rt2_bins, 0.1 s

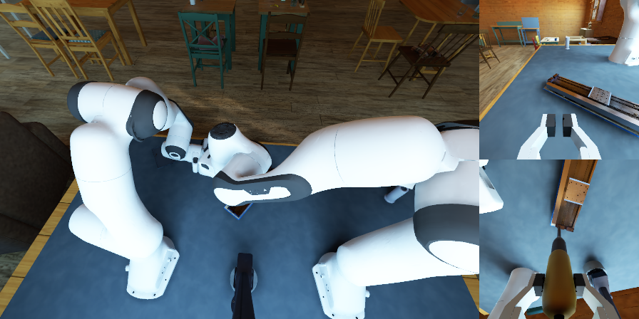R 273 82 246, 0 0 -100, -34 -94 0, 34. L 480 133 118, 0 -99 -15, -100 0 0, 9. Camera -87 7 904, 58 5 -81, 9 -100 0

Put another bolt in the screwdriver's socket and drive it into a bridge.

0 128 128 127 128 128 128 255 128 128 128 128 128 128 225
